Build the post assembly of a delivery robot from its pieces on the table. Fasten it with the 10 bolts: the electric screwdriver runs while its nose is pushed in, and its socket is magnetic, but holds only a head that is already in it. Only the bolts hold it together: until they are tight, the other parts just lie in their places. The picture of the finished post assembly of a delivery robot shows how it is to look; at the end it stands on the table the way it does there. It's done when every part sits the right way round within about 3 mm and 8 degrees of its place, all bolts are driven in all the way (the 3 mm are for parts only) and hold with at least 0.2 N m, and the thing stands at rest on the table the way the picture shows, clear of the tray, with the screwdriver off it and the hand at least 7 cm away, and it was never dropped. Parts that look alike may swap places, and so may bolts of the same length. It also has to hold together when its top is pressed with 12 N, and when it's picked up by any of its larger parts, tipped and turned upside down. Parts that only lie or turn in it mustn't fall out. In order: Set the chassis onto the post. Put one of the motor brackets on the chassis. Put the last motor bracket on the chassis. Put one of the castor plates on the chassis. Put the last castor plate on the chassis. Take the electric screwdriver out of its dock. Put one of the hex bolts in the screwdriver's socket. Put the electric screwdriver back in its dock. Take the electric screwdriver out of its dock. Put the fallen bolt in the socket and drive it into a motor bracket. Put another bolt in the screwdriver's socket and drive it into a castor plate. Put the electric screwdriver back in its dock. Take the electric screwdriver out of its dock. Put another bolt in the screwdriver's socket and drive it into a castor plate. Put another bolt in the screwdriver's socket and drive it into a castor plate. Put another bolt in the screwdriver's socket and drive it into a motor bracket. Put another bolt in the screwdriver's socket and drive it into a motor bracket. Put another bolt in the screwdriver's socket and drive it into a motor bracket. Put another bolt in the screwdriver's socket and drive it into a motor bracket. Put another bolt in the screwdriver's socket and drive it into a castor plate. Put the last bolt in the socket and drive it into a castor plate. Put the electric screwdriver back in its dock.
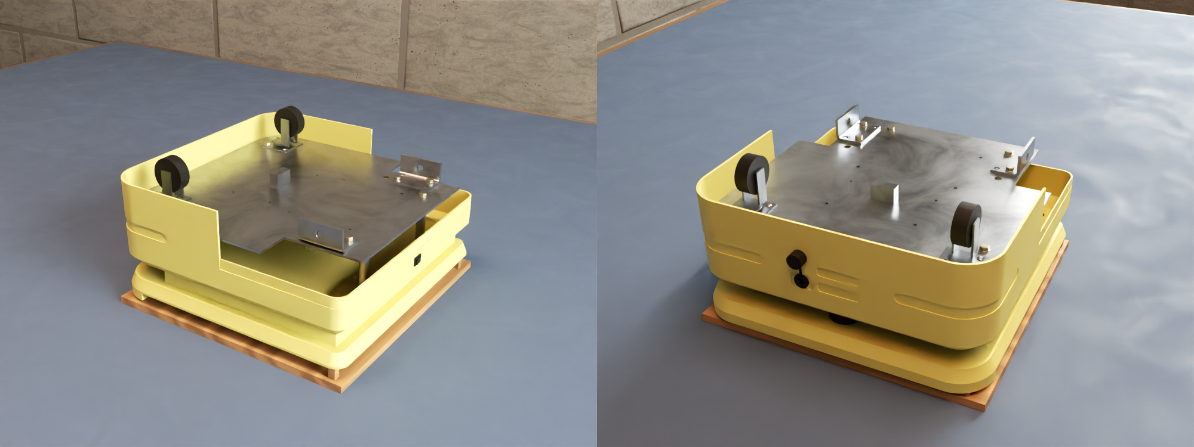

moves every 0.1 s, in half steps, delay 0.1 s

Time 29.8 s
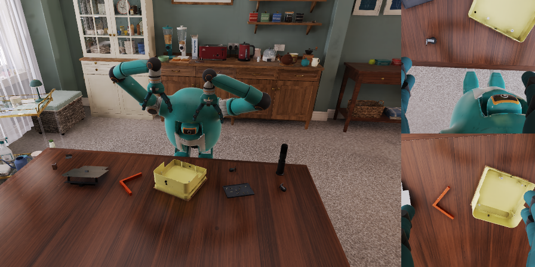C527 R443634581500600500599500488126t500425646i512574647m488574647e383598621 L511646572500600500401500512126t500575645i512426647m488426647e579619569

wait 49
R500492502 L500492502e496502494
R500476502498500500500e500482502 L500476502498500500500
R500462504e498472496 L500462502e488484493
R500446508498500500500e496466492 L500450504498500500500e488472495
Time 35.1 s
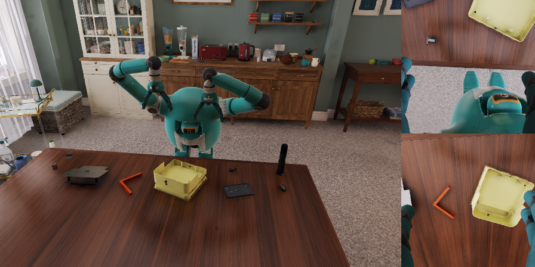C527 R443632581500600499599500488126t500425646i512574647m488574647e383597621 L511643573499600499401500512126t500575645i512426647m488426647e579618569

R501422518492500500500e499442514 L500442502e496450510
R504396536484500503500e504414546 L500436504498500500500e503434522
R507376554478500503500e505396568 L500432506e503428528
R509374564476500503500e504392580 L502434504e504432532
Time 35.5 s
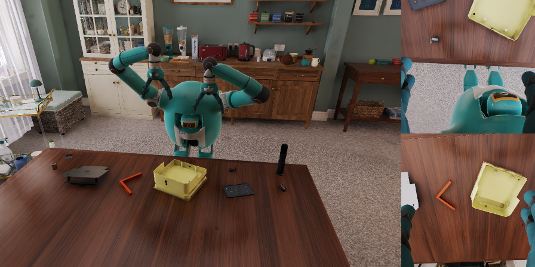C527 R443614586499600492599500488126t500425646i512574647m488574647e384584626 L511630573499600498401499512126t500575645i512426647m488426647e577608571

R509380570476500503500e502396586 L500442502e502440536
R509398570478500503500e498408584 L500458498e500454536
R507422560480500503500e495426570 L500472496502500500500e498472532
R504452540486500501500e492450548 L498490492504500500500e495490524
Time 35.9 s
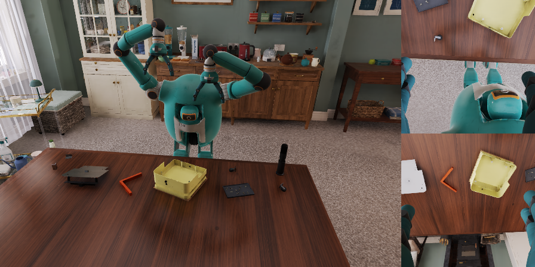C527 R445588601497597474599500488126t500425646i512574647m488574647e387566645 L512617574499600498401500512126t500575645i512426647m488426647e578594577

R501482516 L497506488e495504514
Re496490500 L500510490502500500500
hold
hold
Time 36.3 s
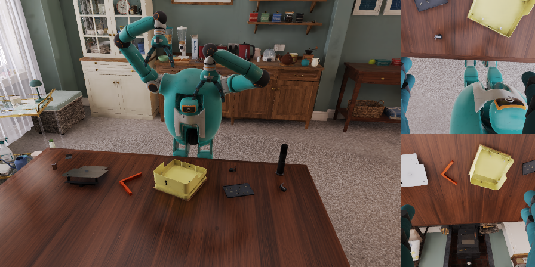C527 R446581606497595468599499488126t500425646i512574647m488574647e387559653 L511616573499600500401499512126t500575645i512426647m488426647e577593581

R502494504498500500500
hold
R500498504
E502501
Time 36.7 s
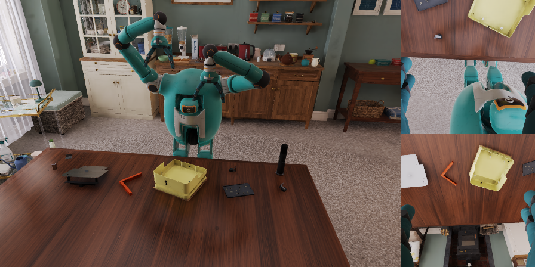C527 R446582606497595469599500488126t500425646i512574647m488574647e386560651 L511617572499600500401499512126t500575645i512426647m488426647e577593580

L500498500 E519509
E548522
E580537
E602548
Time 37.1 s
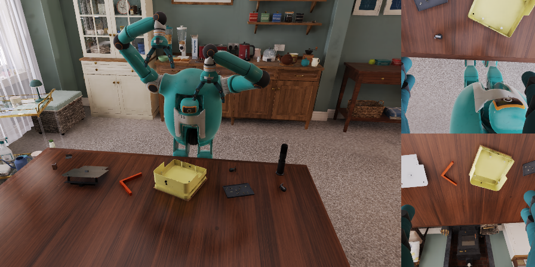C527 R445582605497595469599500488126t500425646i512574647m488574647e386560651 L511617572499600500401499512126t500575645i512426647m488426647e577593580

E606550
E590543
E559528
hold
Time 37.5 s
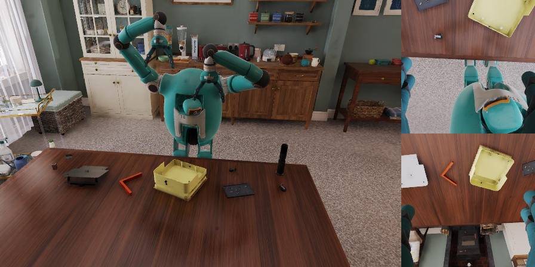C527 R445582606497595469599500488126t500425646i512574647m488574647e386560651 L511617572499600500401499512126t500575645i512426647m488426647e577593580

hold
hold
hold
hold
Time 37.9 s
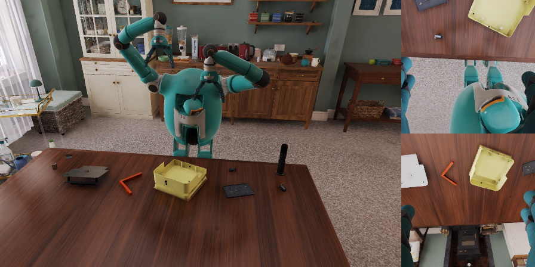C527 R445582606497595469599500488126t500425646i512574647m488574647e386560651 L511617572499600500401499512126t500575645i512426647m488426647e577593580

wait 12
E492500
E471500
E442500
E410500
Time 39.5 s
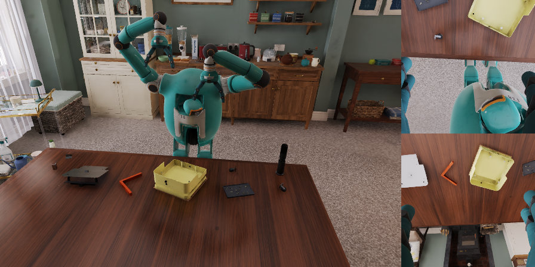C527 R445582606497595469599500488126t500425646i512574647m488574647e386559651 L511617572499600500401499512126t500575645i512426647m488426647e577593580

E382500
E361500
E350500
E348500
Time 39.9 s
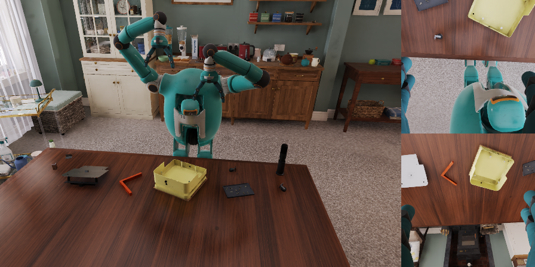C527 R445582606497595469599500488126t500425646i512574647m488574647e386559651 L511617572499600500401499512126t500575645i512426647m488426647e577593580

E357500
E375500
E401500
E434500
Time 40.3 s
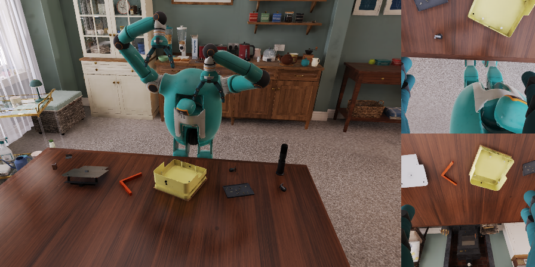C527 R445582606497595468599500488126t500425646i512574647m488574647e386559651 L511617572499600500401499512126t500575645i512426647m488426647e577593580

hold
hold
hold
hold
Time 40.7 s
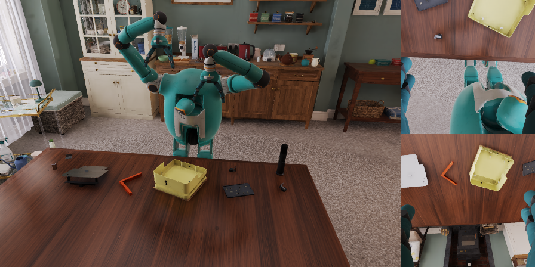C527 R445582606497595468599500488126t500425646i512574647m488574647e386559651 L511617572499600500401499512126t500575645i512426647m488426647e577593580

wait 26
B502500500
B512500500
B528500500
B541500500
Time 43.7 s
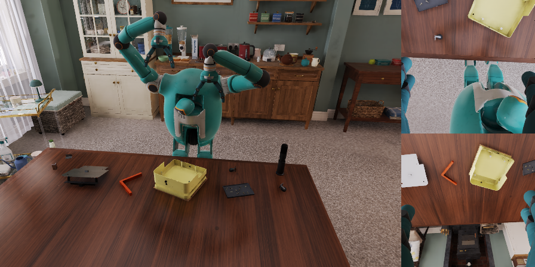C527 R445581605497595468599500488126t500425646i512574647m488574647e386559649 L511616572499600500401499512126t500575645i512426647m488426647e577593578

B546500500
B540500500
B526500500
hold
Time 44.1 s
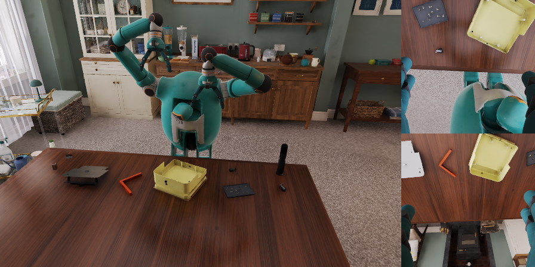C527 R443582583497595469599500488126t500425646i512574647m488574647e384560631 L509617550499600501401499512126t500575645i512426647m488426647e575593560

hold
hold
hold
hold
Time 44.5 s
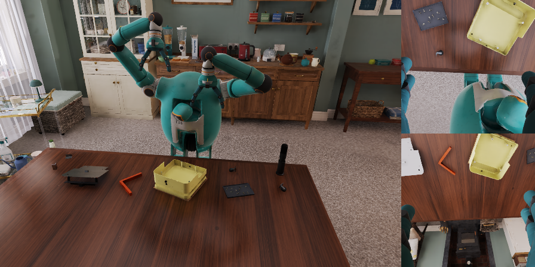C527 R443581585497595468599500488126t500425646i512574647m488574647e384559629 L509616551499600500401499512126t500575645i512426647m488426647e575593558

hold
hold
hold
hold
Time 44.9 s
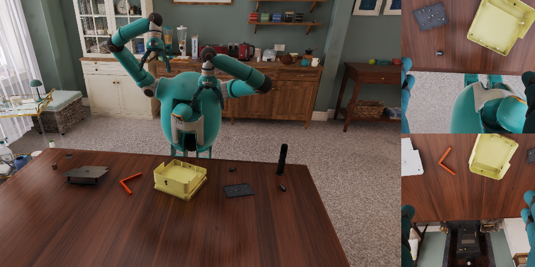C527 R443582583497595469599500488126t500425646i512574647m488574647e384560629 L509617550499600500401499512126t500575645i512426647m488426647e575593558

hold
E502500
E517507
E545519
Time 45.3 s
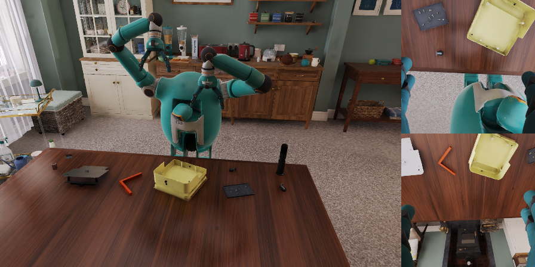C527 R443582583497595469599500488126t500425646i512574647m488574647e384560629 L509617550499600500401499512126t500575645i512426647m488426647e575593558

E578533
E604543
R500500500 E614547
E605543
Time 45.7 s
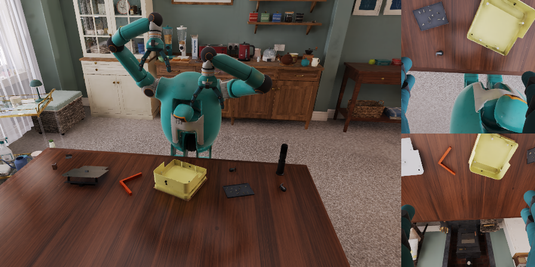C527 R443582583497595468599500488126t500425646i512574647m488574647e384559629 L509617550499600500401499512126t500575645i512426647m488426647e575593558

E577532
hold
hold
hold
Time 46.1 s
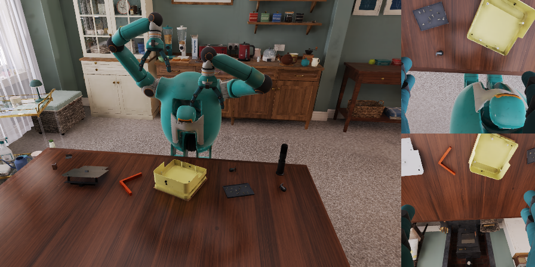C527 R443581584497595468599500488126t500425646i512574647m488574647e384559629 L509617550499600500401499512126t500575645i512426647m488426647e575593558

hold
hold
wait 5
E488492
E462474
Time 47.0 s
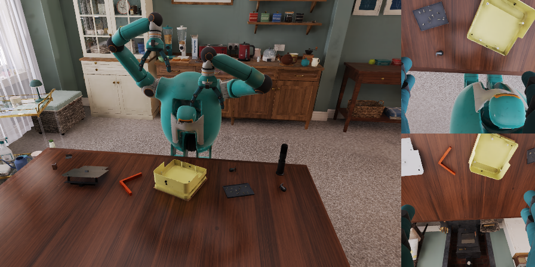C527 R443582584497595468599500488126t500425646i512574647m488574647e384559629 L509617550499600500401499512126t500575645i512426647m488426647e575593558

E428452
E399433
E386425
E392428
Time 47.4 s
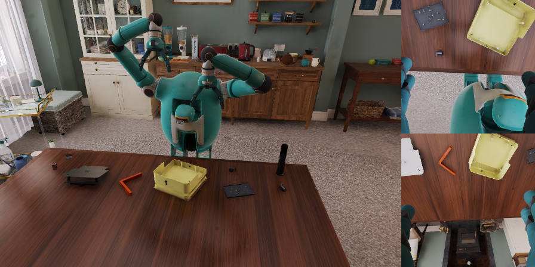C527 R443582584497595468599500488126t500425646i512574647m488574647e384559629 L509617550499600500401499512126t500575645i512426647m488426647e575593558

E416444
hold
hold
hold
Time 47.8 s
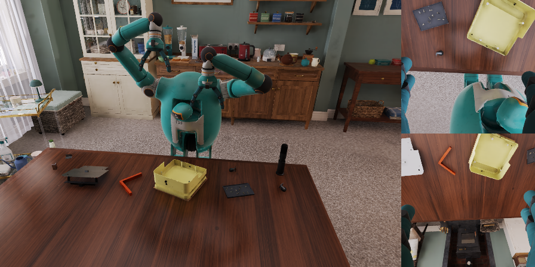C527 R443582584497595468599500488126t500425646i512574647m488574647e384559629 L509617550499600500401499512126t500575645i512426647m488426647e575593558

hold
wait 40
R499500499
R497500494
R493502490499498501500
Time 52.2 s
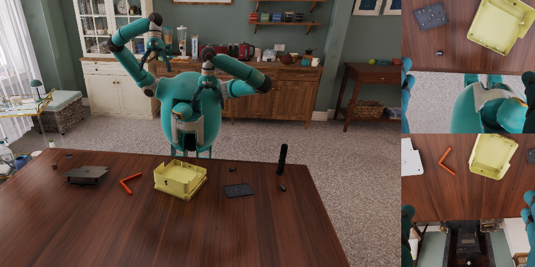C527 R443582583497595468599500488126t500425646i512574647m488574647e384560629 L509617550499600500401499512126t500575645i512426647m488426647e575593558

R490504487497498503500e496500510
R486504486497498503500
R483502483497498503500e495500514
R477504478497496503500
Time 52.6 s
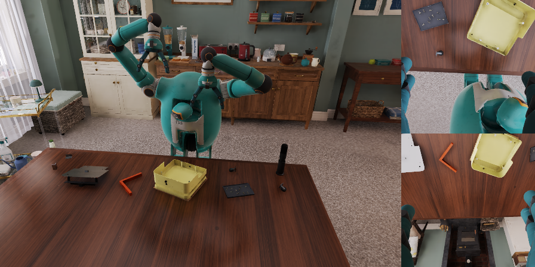C527 R441582581496594467599501489126t500425646i512574647m488574647e383560630 L509617550499600500401499512126t500575645i512426647m488426647e575593558

R474506475496496504500e490502516
R469508472496496504500e492500520
R464506471496496504500e490502521
R459508468494494506500e488504519
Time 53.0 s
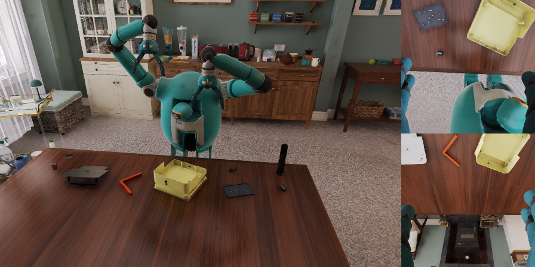C527 R435583575494593465600504492126t500425646i512574647m488574647e381560633 L509617550499600500401499512126t500575645i512426647m488426647e575593558

R453508468494494506500e488506519
R447508468494494506500e486506523
R442514465496494507500e485508519
R437512467494492509500e485508524
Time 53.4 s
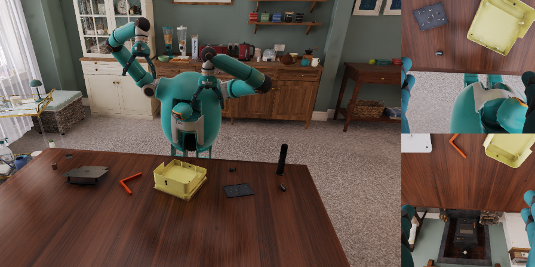C527 R424585568492592461600507496126t500425646i512574647m488574647e379561637 L509617550499600500401499512126t500575645i512426647m488426647e575593558

R432516470496490510500e483510523
R426520470496490510500e481512523 L500500500
R422522471496490510500e482512524
R419526474497490511500e481514523
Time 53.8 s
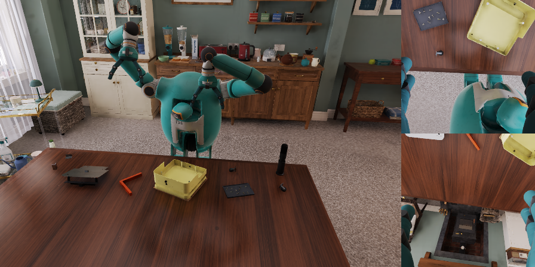C527 R409589561489590457599514503126t500425646i512574647m488574647e375563642 L509616550499600500401499512126t500575645i512426647m488426647e575593558

R416530477499488510500e478518520
R415532481499486510500e478518523
R412540484500486511500e479520522
R414546486502484513500e479522519
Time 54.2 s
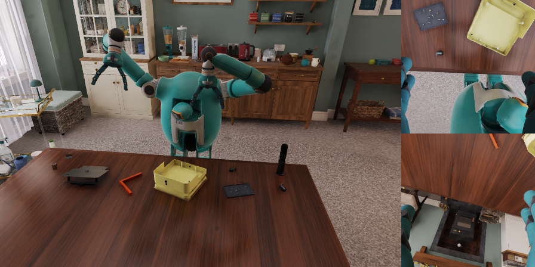C527 R390595556486588455597521512126t500425646i512574647m488574647e370567647 L509616550499600500401499512126t500575645i512426647m488426647e575593558

R414552488502484513500e478524517
R416554491502482513500e478524517
R421558495504480513500e479524516
R425566500506480511500e479526513
